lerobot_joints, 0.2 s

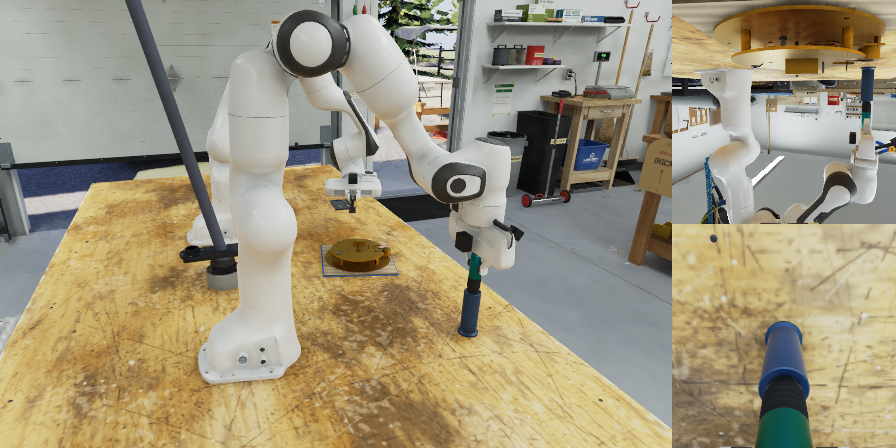R joints 1 2 -10 142 0 36 -8, 531 -432 179, 1 0 -100, -1 -100 0, 30. L joints 6 25 -10 131 65 91 21, 467 206 144, -34 -91 -23, 94 -35 0, 3. Camera -75 -1236 654, 29 88 -37, 95 -32 0
{"right_j1.pos": 1.0, "right_j2.pos": 2.1, "right_j3.pos": -9.6, "right_j4.pos": 141.7, "right_j5.pos": 0.1, "right_j6.pos": 36.1, "right_j7.pos": -8.5, "right_grip.pos": 37, "left_j1.pos": 5.8, "left_j2.pos": 25.0, "left_j3.pos": -9.9, "left_j4.pos": 130.8, "left_j5.pos": 65.3, "left_j6.pos": 90.5, "left_j7.pos": 20.8, "left_grip.pos": 4}

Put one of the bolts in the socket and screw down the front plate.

{"right_j1.pos": 1.0, "right_j2.pos": 1.7, "right_j3.pos": -9.5, "right_j4.pos": 141.5, "right_j5.pos": 0.6, "right_j6.pos": 36.7, "right_j7.pos": -8.9, "right_grip.pos": 1, "left_j1.pos": 5.8, "left_j2.pos": 25.0, "left_j3.pos": -9.9, "left_j4.pos": 130.8, "left_j5.pos": 65.3, "left_j6.pos": 90.5, "left_j7.pos": 20.8, "left_grip.pos": 0}
